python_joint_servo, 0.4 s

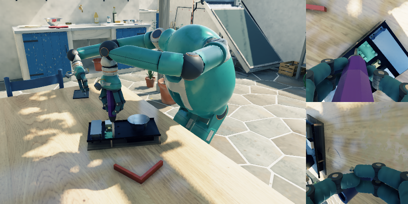R joints 66 69 -41 76 120 -79 105, 539 -261 102, -6 69 -72, -4 -72 -69, 0, tips 0 -5 128, 12 5 130, -12 5 130. L joints 99 56 -62 85 -92 97 -14, 569 188 174, 2 2 -100, 44 -90 -1, 22, tips 0 19 145, 12 -21 146, -12 -19 146. Torso joints 422. Base. Camera 892 1031 590, -48 -78 -39, -86 52 1
right.servo_j([1.150, 1.197, -0.723, 1.320, 2.102, -1.382, 1.827])
right.gripper.move(0.000)
right.move_thumb(0.000, -0.005, 0.128)
right.move_index(0.012, 0.005, 0.130)
right.move_middle(-0.012, 0.005, 0.130)
left.servo_j([1.732, 0.980, -1.089, 1.480, -1.599, 1.699, -0.240])
left.gripper.move(0.022)
left.move_thumb(0.000, 0.019, 0.145)
left.move_index(0.012, -0.021, 0.146)
left.move_middle(-0.012, -0.019, 0.146)
torso.move(0.422)
base.move(0.000, 0.000, 0.000)

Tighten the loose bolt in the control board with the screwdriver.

right.servo_j([1.059, 0.985, -0.593, 1.275, 2.244, -1.265, 1.432])
right.move_thumb(0.000, -0.003, 0.127)
right.move_index(0.012, 0.003, 0.129)
right.move_middle(-0.012, 0.003, 0.129)
left.servo_j([1.727, 0.980, -1.092, 1.481, -1.602, 1.695, -0.241])
left.gripper.move(0.007)
left.move_thumb(0.000, 0.004, 0.139)
left.move_index(0.012, -0.008, 0.142)
left.move_middle(-0.012, -0.008, 0.143)
